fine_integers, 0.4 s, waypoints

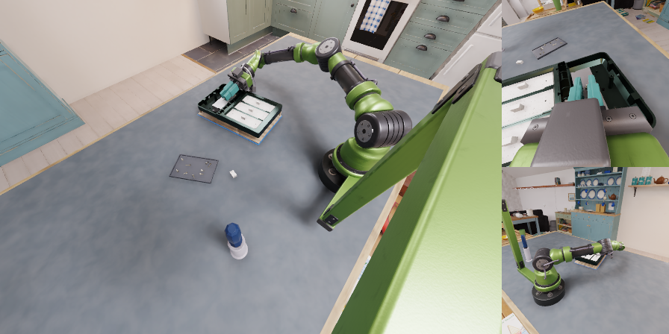R 551 24 67, 4 94 -33, 100 -4 0, 13. Camera 27 448 533, 36 -41 -84, -75 -67 0
55145,2437,6662,-14908,-14325,-10545,1322

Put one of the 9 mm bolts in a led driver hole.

55068,2363,6520,-14606,-14015,-10775,22
